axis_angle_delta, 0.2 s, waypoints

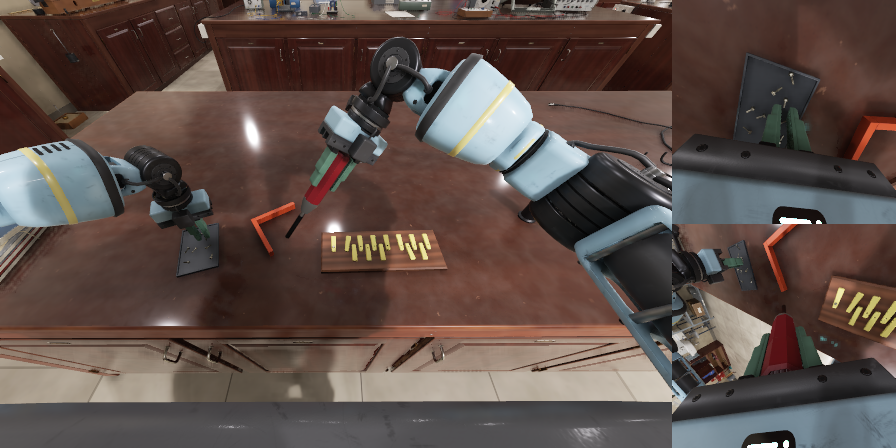R 552 20 221, -22 55 -81, 31 -75 -59, 33. L 570 350 31, 0 0 -100, 40 -92 0, 10. Base. Head 0 50. Camera 205 0 507, 64 0 -77, 0 -100 0

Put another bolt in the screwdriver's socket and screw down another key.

right position: 0.0 0.0 0.1; rotation: 0.97 0.23 0.05 0.2; gripper: 0.0
left position: -0.1 0.0 -0.5; rotation: 0.00 0.00 1.00 0.5
